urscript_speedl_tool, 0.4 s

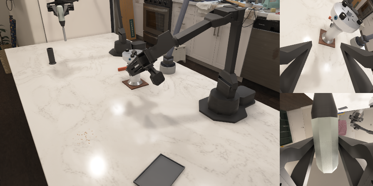R -449 224 1297, 24 27 -93, 97 -1 25, 34. L -12 381 913, -25 54 80, 76 -40 51, 55. Camera 565, 0 49 87, 100 0 0

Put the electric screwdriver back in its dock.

speedl(in_tool([0.088, -0.146, -0.139, 0.13, -0.06, -0.01]), a=5) # right
rq_move(142) # right
speedl(in_tool([-0.073, -0.015, -0.141, 0.59, -0.67, -0.87]), a=5) # left
rq_move(58) # left
